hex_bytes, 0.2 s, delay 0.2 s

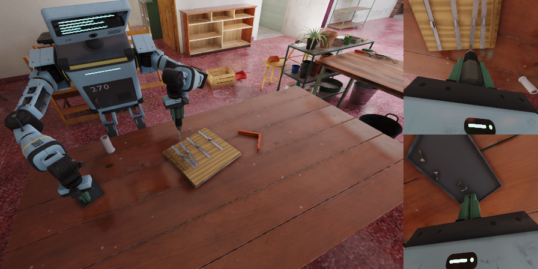R -522 751 446, 1 100 0, 95 0 31, 2. L -133 561 776, 0 100 0, -91 0 -41, 34. Base. Camera 766, -2 66 75, 100 3 0

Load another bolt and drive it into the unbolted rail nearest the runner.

800800800800800800FF680180279B800800800FFF800800800
